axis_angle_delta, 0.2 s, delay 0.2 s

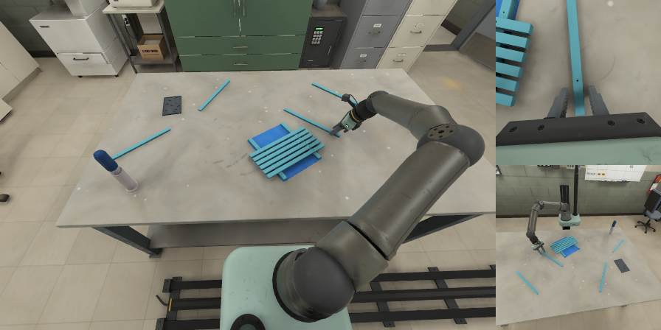R 653 -270 21, 27 32 -91, 76 -64 0, 34. Base. Camera 4 148 670, 57 -1 -82, -2 -100 0

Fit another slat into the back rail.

position: 4.3 5.2 -0.1; rotation: -0.77 0.64 0.00 20.2
base: 0.0 0.0 0.0
